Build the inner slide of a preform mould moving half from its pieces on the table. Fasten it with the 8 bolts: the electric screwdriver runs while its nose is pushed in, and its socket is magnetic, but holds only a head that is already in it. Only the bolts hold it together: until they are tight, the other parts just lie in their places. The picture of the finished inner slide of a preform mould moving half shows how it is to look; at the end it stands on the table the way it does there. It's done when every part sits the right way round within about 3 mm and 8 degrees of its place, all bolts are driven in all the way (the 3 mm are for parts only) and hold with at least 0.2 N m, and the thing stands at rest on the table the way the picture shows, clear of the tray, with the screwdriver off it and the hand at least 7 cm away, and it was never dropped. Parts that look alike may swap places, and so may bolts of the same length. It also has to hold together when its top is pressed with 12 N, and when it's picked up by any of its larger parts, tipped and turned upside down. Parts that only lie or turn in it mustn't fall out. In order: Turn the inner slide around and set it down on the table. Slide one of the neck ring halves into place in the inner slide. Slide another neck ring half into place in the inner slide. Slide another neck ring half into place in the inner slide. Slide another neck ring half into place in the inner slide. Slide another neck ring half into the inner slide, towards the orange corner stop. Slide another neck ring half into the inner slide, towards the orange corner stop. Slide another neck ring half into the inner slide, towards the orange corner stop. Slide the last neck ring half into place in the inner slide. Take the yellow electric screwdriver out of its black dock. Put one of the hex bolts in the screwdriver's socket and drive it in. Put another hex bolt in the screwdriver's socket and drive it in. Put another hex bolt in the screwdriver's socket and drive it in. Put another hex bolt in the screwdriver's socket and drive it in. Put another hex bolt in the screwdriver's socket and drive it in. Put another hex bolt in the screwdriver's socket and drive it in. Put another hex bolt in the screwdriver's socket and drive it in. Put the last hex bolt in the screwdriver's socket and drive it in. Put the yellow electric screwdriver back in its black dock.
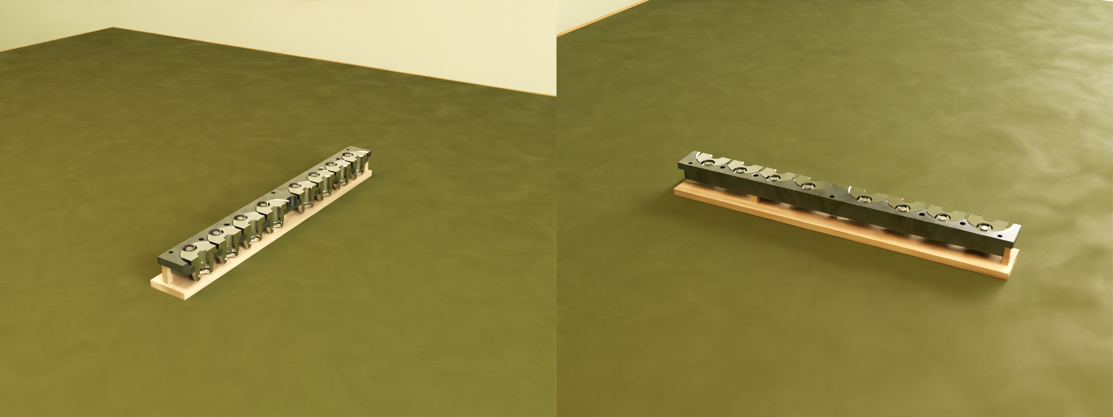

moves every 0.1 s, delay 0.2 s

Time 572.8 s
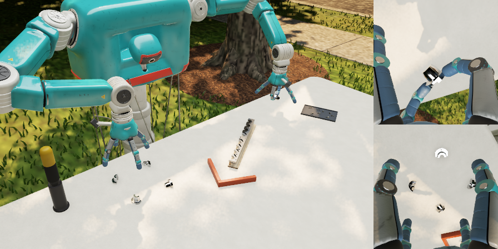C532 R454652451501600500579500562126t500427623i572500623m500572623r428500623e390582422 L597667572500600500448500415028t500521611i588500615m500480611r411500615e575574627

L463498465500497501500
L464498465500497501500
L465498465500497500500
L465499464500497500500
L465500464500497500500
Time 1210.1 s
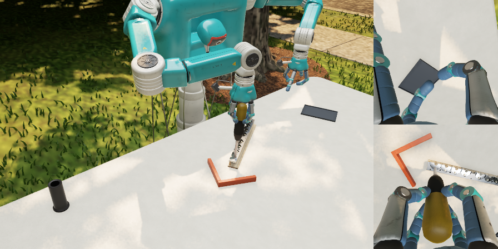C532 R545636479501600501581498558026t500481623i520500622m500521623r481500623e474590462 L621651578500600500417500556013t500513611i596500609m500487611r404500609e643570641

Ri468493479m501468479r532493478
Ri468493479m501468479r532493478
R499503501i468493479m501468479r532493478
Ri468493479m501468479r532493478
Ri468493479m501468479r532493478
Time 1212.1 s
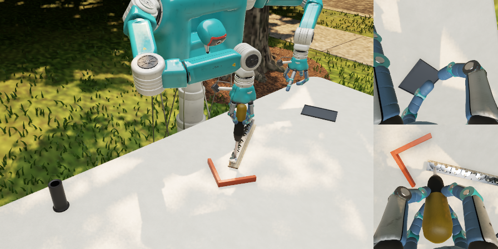C532 R545637479502600501581498558026t500481623i520500622m500521623r481500623e474591462 L621651578500600500417500556013t500513611i596500609m500487611r404500609e643570641

Ri468493479m501468479r532493478
R499503501i468493479m501468479r532493478
Ri468493480m501468479r532493478
Ri468493480m501468479r532493478
Ri468493480m501468479r532493478
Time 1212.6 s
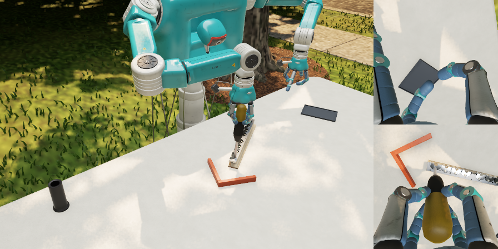C532 R545637479502600501581498558026t500481623i520500622m500521623r481500623e474591462 L621651578500600500417500556013t500513611i596500609m500487611r404500609e643570641

R499504501i468493480m501468479r532493478
Ri468493480r532493478
R498503500i468493480r532493478
R498503500i468493480r532493478
Ri468493480r532493478
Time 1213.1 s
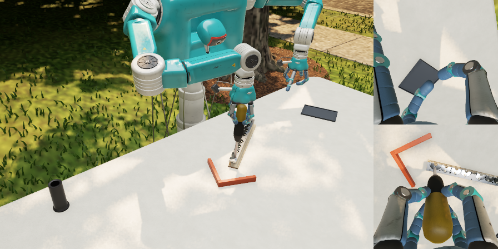C532 R545637479502600501581498558026t500481623i520500622m500521623r481500623e474591462 L621651578500600500417500556013t500513611i596500609m500487611r404500609e643570641

Ri468493480r532493478
Ri468493480r532493478
Ri468493480r532493478
Ri468493480r532493478e499514504
R499502501i468493480r532493478
R499501501i468493480r532493478
R499499500i468493480r532493478
R499497501501501500500i468493480r532493478
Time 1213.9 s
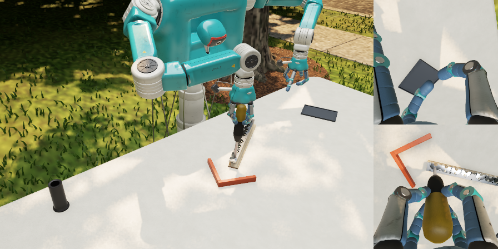C532 R545637479502600501581498558026t500481623i520500622m500521623r481500623e474594463 L621651578500600500417500556013t500513611i596500609m500487611r404500609e643570641

R499496501i468493480r532493478
R499496501500500500500i468493479r532493478
R499496501500499500500i468493479r532493478
R500495501500498500500i468493479r532493478
R500495501500497499500i468493479r532493478
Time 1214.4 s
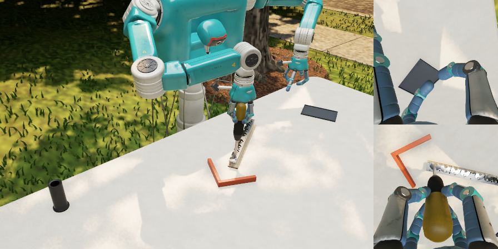C532 R544636479501600501582498558026t500481623i521500622m500521623r481500623e474593463 L621651578500600500417500556013t500513611i596500609m500487611r404500609e643570641

R500494501500497499500i468493479r532493478
R500494500500498500500i468493479r532493478
R500494501500498500500i468493479r532493478
Ri468493479r532493478
R499496501500501500500i468493479r532493478
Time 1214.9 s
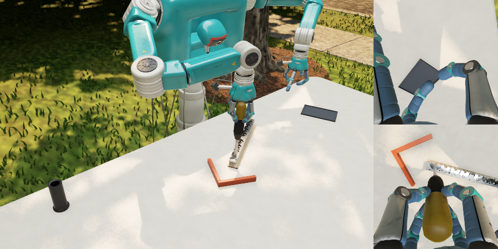C532 R545635479501600502579498561026t500481623i521500622m500521623r481500623e474592463 L621651578500600500417500556013t500513611i596500609m500487611r404500609e643570641

R499497500500503500500i468493479r532493478
R500497500i468493479r532493478
Ri468493479r532493478
Ri468493479r532493478
Ri468493479r532493478
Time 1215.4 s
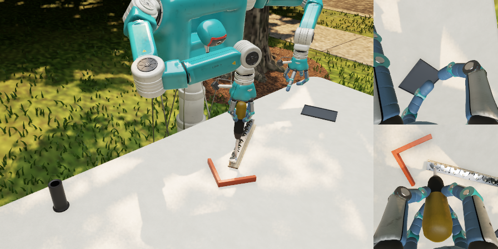C532 R545634479501600502580498560026t500481623i521500622m500521623r481500623e474592463 L621651578500600500417500556013t500513611i596500609m500487611r404500609e643570641

Ri468493479r532493478
R499497501i468493479r532493478
R499492501i468493479r532493478
R499487501i468493479r532493478
R499484500i468493479r532493478e501487496
R499483500i468493479r532493478e500481494
R499485500i468493479r532493478
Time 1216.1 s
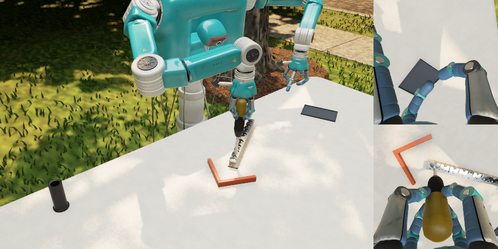C532 R544631479501600502580498560026t500481623i521500622m500521623r481500623e475590462 L621651578500600500417500556013t500513611i596500609m500487611r404500609e643570641

R500489501i468493479r532493478
Ri468493479r532493478
R500496501i468493479r532493478
Ri468493479r532493478
Ri468493479r532493478
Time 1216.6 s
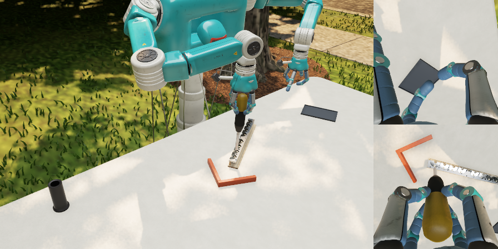C532 R545627479501600502580498560026t500481623i521500622m500521623r481500623e475586461 L621651578500600500417500556013t500513611i596500609m500487611r404500609e643570641

Ri468493479r532493478
Ri468493479r532493478
Ri468493479r532493478
Ri468493479r532493478
Ri468493479m501468479r532493478
Ri468493479m501468479r532493478
Ri468493479m501468479r532493478
Ri468493479m501468479r532493478
Ri468493479m501468479r532493478
Ri468493479m501468479r532493478
Ri468493479m501468479r532493478
Ri468493479m501468479r532493478
Ri468493479m501468479r532493478
Ri468493479m501468479r532493478
Ri468493479m501468479r532493478
Ri468493479m501468479r532493478
Ri468493479m501468479r532493478
Ri468493479m501468479r532493478
Ri468493479m501468479r532493478
Ri468493479m501468479r532493478
Ri468493479m501468479r532493478
Ri468493479m501468479r532493478
Ri468493479m501468479r532493478
Ri468493479m501468479r532493478
Ri468493479m501468479r532493478
Ri468493479m501468479r532493478
Ri468493479m501468479r532493478
Ri468493479m501468479r532493478
Ri468493479m501468479r532493478
Ri468493479m501468479r532493478
Ri468493479m501468479r532493478
Ri468493479m501468479r532493478
Ri468493479m501468479r532493478
Ri468493479m501468479r532493478
Ri468493479m501468479r532493478
Ri468493479m501468479r532493478
Ri468493479m501468479r532493478
Ri468493479m501468479r532493478
Ri468493479m501468479r532493478
Ri468493479m501468479r532493478
Ri468493479m501468479r532493478
Ri468493479m501468479r532493478
Ri468493479m501468479r532493478
Ri468493479m501468479r532493478
Ri468493479m501468479r532493478
Ri468493479m501468479r532493478
Ri468493479m501468479r532493478
Ri468493479m501468479r532493478
Ri468493479m501468479r532493478
Ri468493479m501468479r532493478
Ri468493479r532493478
Ri468493479r532493478
Ri468493479r532493478
Ri468493479r532493478
Ri468493479r532493478
Ri468493479r532493478
Ri468493479r532493478
Ri468493479r532493478
Ri468493479r532493478
Ri468493479r532493478
Ri468493479r532493478
Ri468493479r532493478
Ri468493479r532493478
Ri468493479r532493478
Ri468493479r532493478
Ri468492479r532493478
Ri468492479r532493478
Ri468492479r532493478
Ri468492479r532493478
Ri468492479r532493478
Ri468492479r532493478
Ri468492479r532493478
Ri468492479m501469479r532493478
Ri468492479m501469479r532493478
Ri468492479r532493478
Ri468492479m501468479r532493478
Ri468492479m501468479r532493478
Ri468492479m501468479r532493478
Ri468492479m501468479r532493478
Ri468492479m501468479r532493478
Ri468492479m501468479r532493478
Ri468492479m501468479r532493478
Ri468492479m501468479r532493478
Ri468492479m501468479r532493478
Ri468492479m501468479r532493478
Ri468492479m501468479r532493478
Ri468492479m501468479r532493478
Ri468492479m501468479r532493478
Ri468492479m501468479r532493478
Ri468492479m501468479r532493478
Ri468492479m501468479r532493478
Ri468492479m501468479r532493478
Ri468492479m501468479r532493478
Ri468492479m501468479r532493478
Ri468492479m501468479r532493478
Ri468492479m501468479r532493478
Ri468492479m501468479r532493478
Ri468492479m501468479r532493478
Ri468492479m501468479r532493478
Ri468492479m501468479r532493478
Ri468492479m501468479r532493478
Ri468492479m501468479r532492478
Ri468492479m501468479r532492478
Ri468492479m501468479r532492478
Ri468492479m501468479r532492478
Ri468492479m501468479r532492478
Ri468492479m501468479r532492478
Ri468492479m501468479r532492478
Ri468492479m501468479r532492478
Ri468492479m501468479r532492478
Ri468492479m501469479r532492478
Ri468492479m501469479r532492478
Ri468492479m501468479r532492478
R499495501i467492479m501468479r532492478
R499490501i467492479m501469479r532492478
R496485500499501500500i468492478m501469479r532492478
R490481498499502500500i467492478m501469479r532492478e491485496
R484482496500503500500i467492478m501469479r532492478e484479494
R479485494500504500500i467492479r532492478
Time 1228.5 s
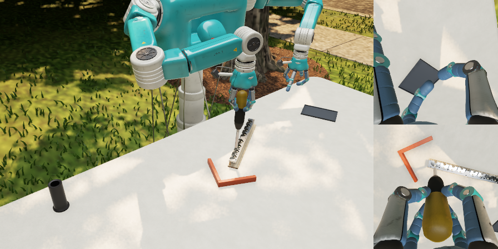C532 R543623478501600501581498559026t500481623i521500622m500521623r481500623e473583460 L621651578500600500417500556013t500513611i596500609m500487611r404500609e643570641

R477490493500504500500i467492479m501469480r532492478e476489496
R480493493500504500500i467492479m501469480r532492478
R480495493500504500500i467492479m501469480r532492478
R478495492500504500500i467492479r532492478
R471495490500505500500i467492478m501469479r532492478
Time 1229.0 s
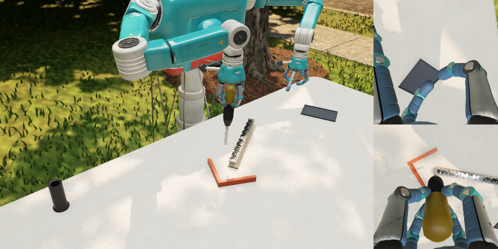C532 R532619474502600501585498553026t500481623i521500622m500521623r481500623e462577458 L621651578500600500417500556013t500513611i596500609m500487611r404500609e643570641

R461494486500507500500i467492478m501469479r532492478
R454494483500509500500i467492478m501469479r532492478
R451494483500510500500i467492478r532492478
R451494483500510501500i467492479m501469480r532492478
R452494483500509501500i467492479m501469480r532492478
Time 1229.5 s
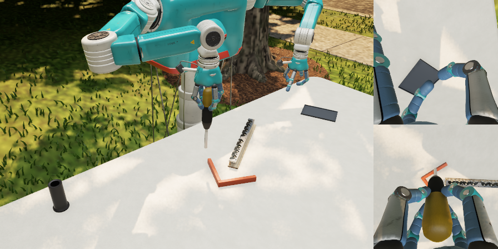C532 R511617466502600501592498540026t500481623i521500622m500521623r481500623e438571461 L621651578500600500417500556013t500513611i596500609m500487611r404500609e643570641

R453494483500509500500i467493479m501469480r532493478
R453494482500510500500i467493478r532493478
R452494482500510500500i467493478r532492478
R451494483500509500500i467493478r532493478
R451493483500509500500i467493478r532493478
